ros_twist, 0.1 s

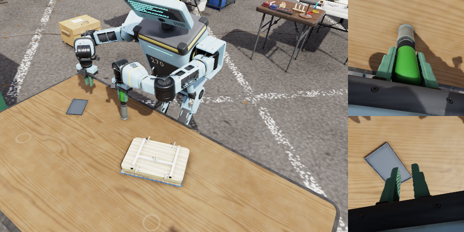R 401 -331 165, 0 0 -100, -26 97 0, 20. L 361 -98 147, 0 1 -100, 2 -100 -1, 33. Base. Camera 1232 803 1094, -64 -40 -65, -58 81 7

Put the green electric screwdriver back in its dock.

right_twist: {linear: {x: 0.000, y: 0.000, z: 0.000}, angular: {x: 0.00, y: 0.00, z: 0.00}}
right_gripper: {position: 0.020}
left_twist: {linear: {x: -0.003, y: 0.003, z: -0.008}, angular: {x: 0.00, y: 0.00, z: 0.00}}
left_gripper: {position: 0.023}
cmd_vel: {linear: {x: 0.000, y: 0.000}, angular: {z: 0.00}}
